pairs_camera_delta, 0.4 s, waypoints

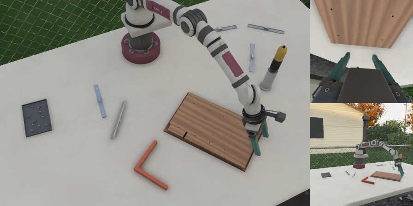R 372 140 1138, 36 68 64, 50 -72 49, 70. Camera 1071, 0 -56 -83

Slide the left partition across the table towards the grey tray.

position x=+1 y=+4 z=+3 rotation rx=-0.1 ry=+0.0 rz=-0.1
